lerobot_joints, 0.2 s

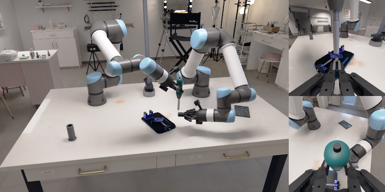R joints 23 21 89 107 42 -94, 502 104 263, -31 68 -67, 91 42 0, 35. L joints -5 36 99 61 37 14, 509 134 96, -49 -85 -17, -87 50 0, 3. Camera 1625 -211 785, -89 9 -44, 12 99 -3
{"right_j1.pos": 22.6, "right_j2.pos": 20.6, "right_j3.pos": 89.3, "right_j4.pos": 107.0, "right_j5.pos": 41.8, "right_j6.pos": -93.5, "right_grip.pos": 41, "left_j1.pos": -5.4, "left_j2.pos": 35.8, "left_j3.pos": 98.7, "left_j4.pos": 61.4, "left_j5.pos": 36.7, "left_j6.pos": 13.9, "left_grip.pos": 4}

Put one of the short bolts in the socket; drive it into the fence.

{"right_j1.pos": 22.7, "right_j2.pos": 20.6, "right_j3.pos": 89.5, "right_j4.pos": 107.6, "right_j5.pos": 41.7, "right_j6.pos": -93.3, "right_grip.pos": 29, "left_j1.pos": -5.4, "left_j2.pos": 35.8, "left_j3.pos": 98.7, "left_j4.pos": 61.3, "left_j5.pos": 36.7, "left_j6.pos": 13.9, "left_grip.pos": 2}
